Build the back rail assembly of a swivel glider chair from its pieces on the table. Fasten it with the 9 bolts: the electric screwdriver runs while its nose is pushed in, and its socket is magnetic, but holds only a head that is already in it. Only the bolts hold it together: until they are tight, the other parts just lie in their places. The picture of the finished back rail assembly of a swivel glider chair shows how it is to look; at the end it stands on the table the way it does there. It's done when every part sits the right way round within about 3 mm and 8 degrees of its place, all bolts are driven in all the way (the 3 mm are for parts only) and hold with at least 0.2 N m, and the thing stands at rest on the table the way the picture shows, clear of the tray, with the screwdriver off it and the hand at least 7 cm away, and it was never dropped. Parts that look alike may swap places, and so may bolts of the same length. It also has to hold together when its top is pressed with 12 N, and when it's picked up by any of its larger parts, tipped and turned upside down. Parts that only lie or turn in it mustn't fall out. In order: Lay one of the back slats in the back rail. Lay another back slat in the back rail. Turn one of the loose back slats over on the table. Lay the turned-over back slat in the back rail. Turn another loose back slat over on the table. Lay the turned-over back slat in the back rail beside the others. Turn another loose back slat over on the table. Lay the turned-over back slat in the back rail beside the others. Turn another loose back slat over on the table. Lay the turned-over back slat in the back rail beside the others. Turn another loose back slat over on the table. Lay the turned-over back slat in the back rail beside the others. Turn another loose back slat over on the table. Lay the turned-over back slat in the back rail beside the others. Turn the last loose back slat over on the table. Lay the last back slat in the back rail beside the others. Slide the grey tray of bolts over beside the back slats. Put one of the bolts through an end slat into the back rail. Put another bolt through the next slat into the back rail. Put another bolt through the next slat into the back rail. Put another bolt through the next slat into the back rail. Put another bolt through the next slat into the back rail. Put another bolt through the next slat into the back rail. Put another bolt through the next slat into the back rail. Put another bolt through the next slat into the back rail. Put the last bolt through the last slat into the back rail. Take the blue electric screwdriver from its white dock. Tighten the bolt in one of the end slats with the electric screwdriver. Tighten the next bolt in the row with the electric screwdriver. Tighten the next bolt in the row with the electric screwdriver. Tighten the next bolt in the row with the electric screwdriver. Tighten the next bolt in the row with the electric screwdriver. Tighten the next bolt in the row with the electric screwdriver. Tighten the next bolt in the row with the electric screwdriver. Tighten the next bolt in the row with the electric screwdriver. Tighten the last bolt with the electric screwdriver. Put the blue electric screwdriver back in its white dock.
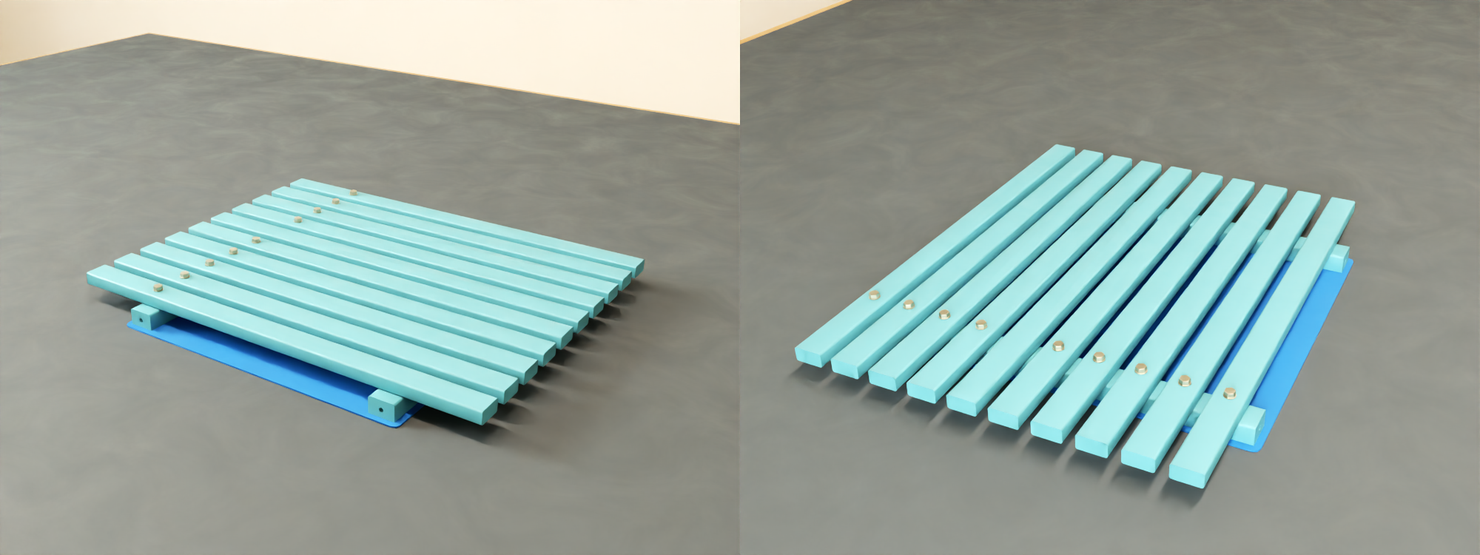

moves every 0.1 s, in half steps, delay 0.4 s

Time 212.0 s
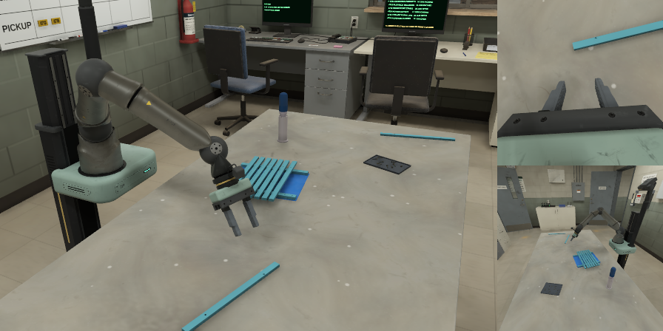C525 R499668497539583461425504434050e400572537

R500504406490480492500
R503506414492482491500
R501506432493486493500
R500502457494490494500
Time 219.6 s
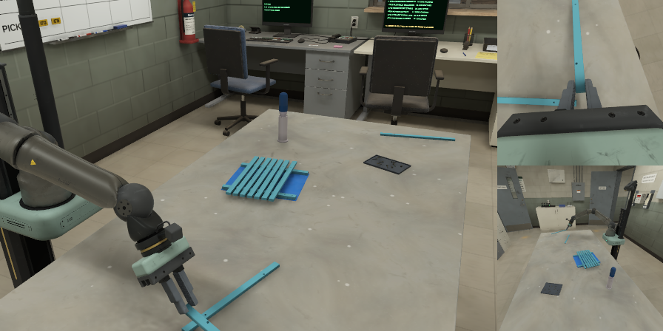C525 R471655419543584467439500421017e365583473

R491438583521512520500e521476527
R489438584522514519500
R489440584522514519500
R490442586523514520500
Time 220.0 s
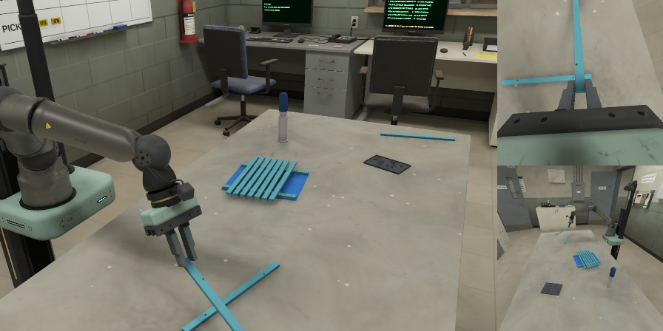C525 R469641436526594476432500427017e370573481

R493444587523514520500
R492446589525514519500
R490448593527514518500
R490450593527514518500
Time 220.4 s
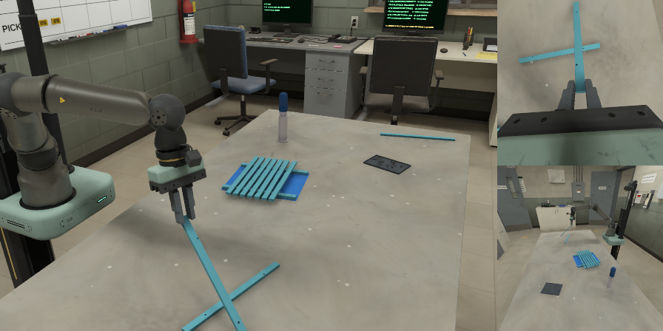C525 R466627455510599489425500434017e374567488

R488452597527516518500e521500513
R489456599528516517500
R489460599531516518500
R489466599533516517500
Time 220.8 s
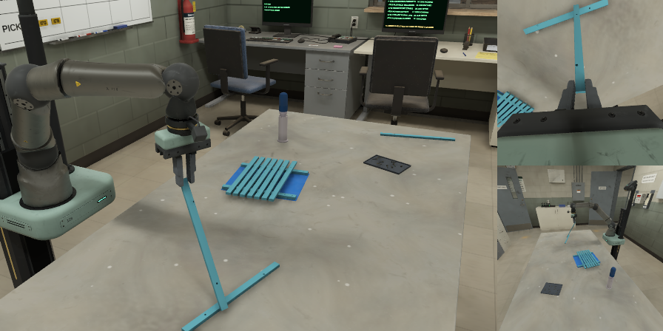C525 R464615475495600507418500443017e380564493

R487472600532516515500
R487476600531516513500
R490480600532516512500
R490486600534516511500
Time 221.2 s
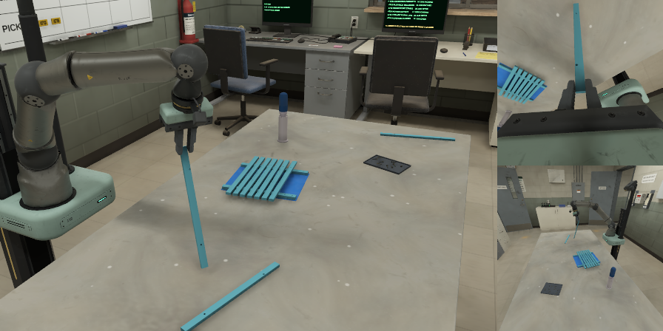C525 R462605497484594529412500453017e384564496

R490492600534516511500
R487500600533516509500
R489512599533518509500
R491522598534518508500
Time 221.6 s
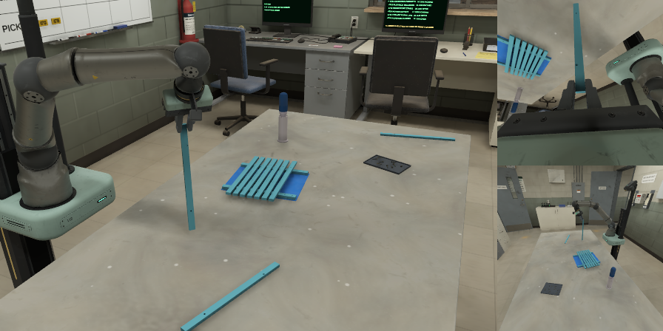C525 R459600519479583553407500464017e382562497

R491530595533516507500
R490534593532516505500
R491542590529516504500
R495548568527514504500
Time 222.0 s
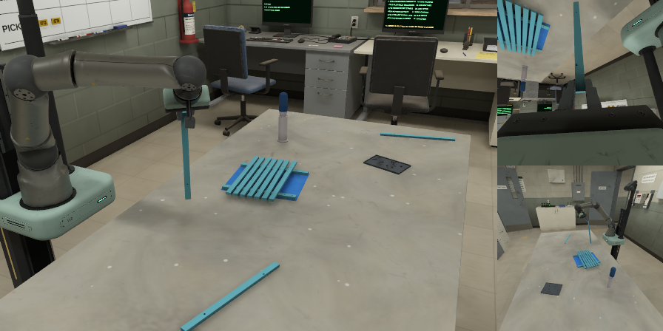C525 R456600542481565573403500475017e377560496

R497550528521510503500
R501546483513508501500
R504542442497504499500
R506542419483500499500
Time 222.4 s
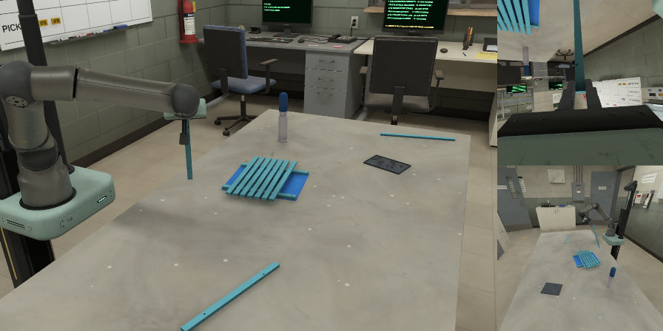C525 R454608563488545588401500487017e375563491

R505546415472500497500
R507550416464500497500
R506552419462500497500
R507556423462500497500
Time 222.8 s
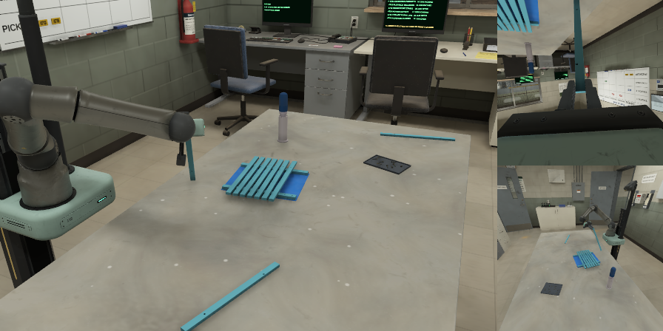C525 R454618561493538592400500493017e374570485

R504560427463500498500
R506564433463500498500
R506566441462500497500
R504568449462500497500
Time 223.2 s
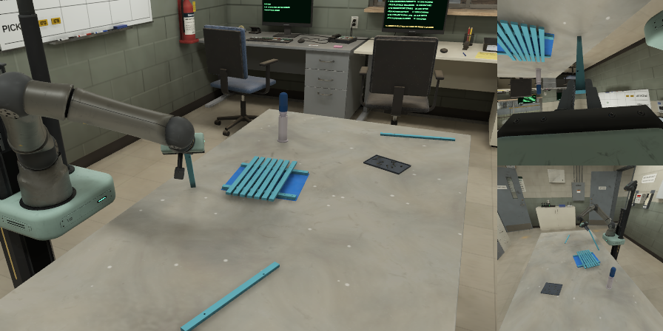C525 R455629542494559581400500493017e373567487

R502572456462500497500
R502574463462500497500
R502576467462500497500
R504576473462500497500
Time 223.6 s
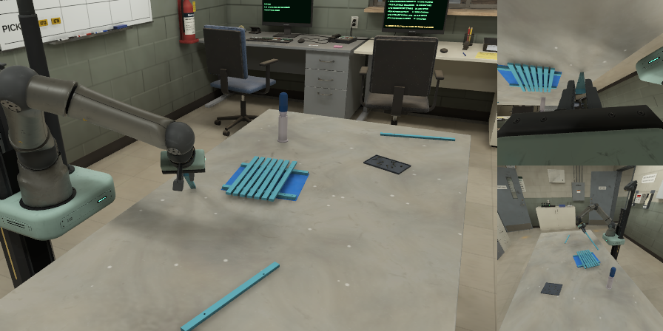C525 R457643527495579561400500493017e375564491

R503574479463500496500
R502570484466500496500
R501560490470500498500
R501548494476502499500
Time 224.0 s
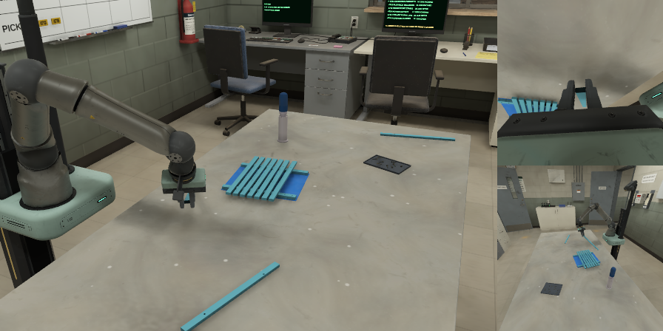C525 R457660518497593536400500493017e379562496

R501540497479500497500
R499532498484500498500
R500520500490500499500
R500512500
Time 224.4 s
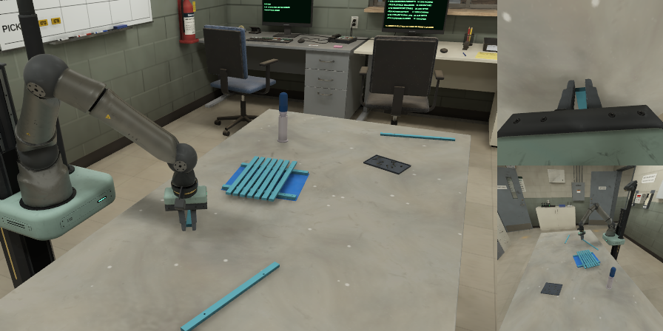C525 R458675514499599512400500493017e387561503

hold
hold
hold
hold
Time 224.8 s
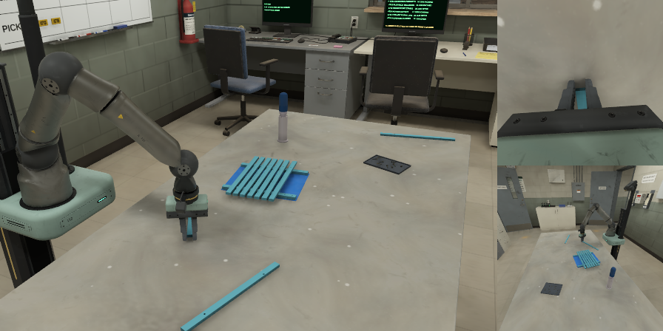C525 R458682513500600500400500493017e393561508

hold
hold
hold
R500500500500500500533
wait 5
R500498500
R499480503
R498460508
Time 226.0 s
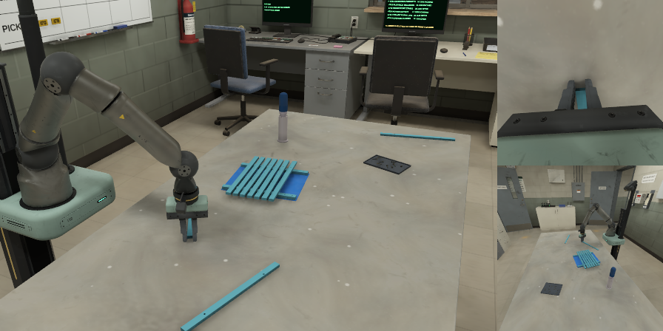C525 R458683513500600500400500493025e393561508

R497448536
R497448564
R495458585
R493474594
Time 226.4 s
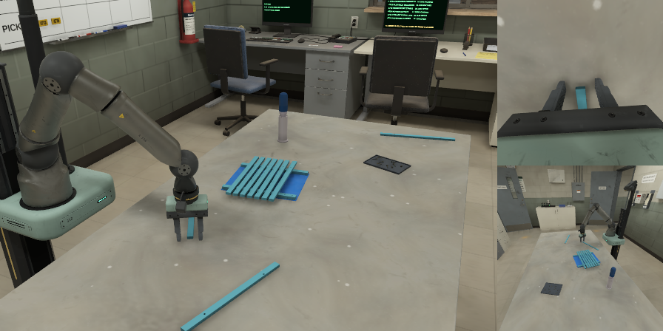C525 R458681513500600500400500493050e392560508

R493484598
R492490599
R493496601e515494533
R493500601
